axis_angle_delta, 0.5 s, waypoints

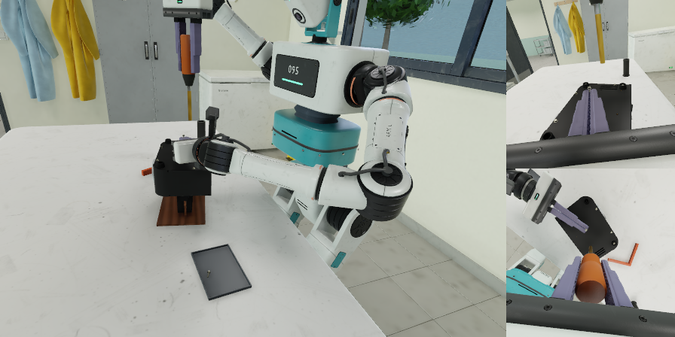R 422 -97 1165, 0 0 -100, 45 -89 0, 36. L 455 -44 976, 0 -98 -21, -100 0 0, 2. Base. Camera 676 717 1257, -46 -79 -41, -88 48 6

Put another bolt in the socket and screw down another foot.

right position: 2.6 4.2 -0.9; rotation: -0.01 -0.02 -1.00 26.2; gripper: 0.0
left position: 0.0 0.0 0.0; gripper: 0.0
base: 0.0 0.0 0.0
